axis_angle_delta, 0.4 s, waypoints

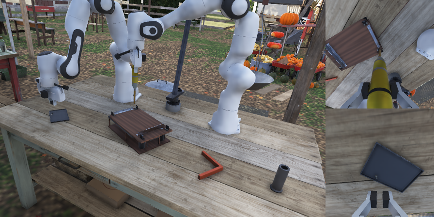R 490 -541 78, 0 1 -100, 10 100 1, 9. L 276 -129 310, 1 1 -100, -75 -66 -1, 34. Camera 1263 511 648, -82 -38 -43, -45 89 8

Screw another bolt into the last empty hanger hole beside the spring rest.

right position: 0.0 -1.1 -4.0; rotation: -0.07 -0.03 1.00 11.5; gripper: 1.0
left position: 0.0 0.0 -0.7; rotation: 0.55 0.52 0.65 0.2; gripper: 0.0
